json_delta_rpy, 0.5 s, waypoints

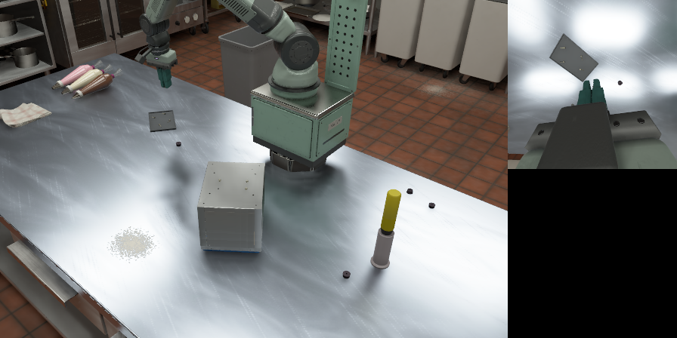R 156 -469 183, -11 -2 -99, -24 97 0, 6. Camera 1136 790 892, -62 -54 -57, -66 75 0

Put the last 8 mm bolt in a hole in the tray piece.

{"arm": {"position": {"x": 82.3, "y": 46.4, "z": 22.6}, "rotation": {"roll": 1.4, "pitch": -6.7, "yaw": 37.8}, "grip": 0.00}}
